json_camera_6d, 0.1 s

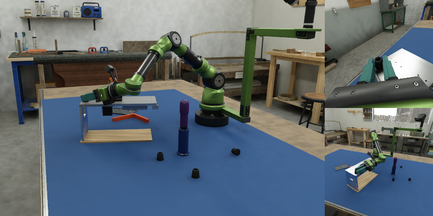R -302 -44 1184, -89 16 43, 39 -25 89, 24. Camera 473, 1 -96 -27
{"arm": {"position": [-0.302, -0.044, 1.184], "rotation": [-0.249, -0.956, -0.157, 0.390, -0.248, 0.887], "gripper": 0.024}}

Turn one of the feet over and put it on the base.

{"arm": {"position": [-0.302, -0.041, 1.183], "rotation": [-0.249, -0.956, -0.152, 0.394, -0.244, 0.886], "gripper": 0.017}}
